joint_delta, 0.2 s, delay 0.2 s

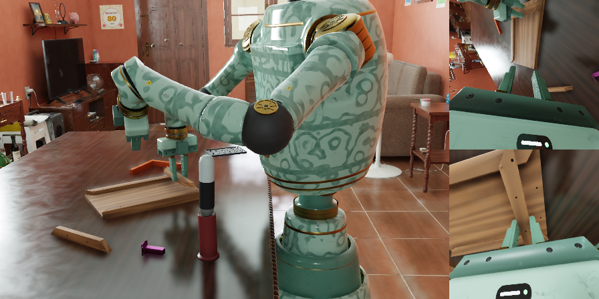R joints 37 44 -56 123 90 -121 0, 354 -198 54, -1 1 -100, -97 -24 1, 23. L joints 66 36 -56 99 119 -83 -105, 496 55 241, -1 -71 -71, 0 71 -71, 35. Torso joints 323. Base. Camera 571 1116 483, -26 -93 -26, -96 27 -3

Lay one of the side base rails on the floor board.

R477527497540486512510490 B500500500
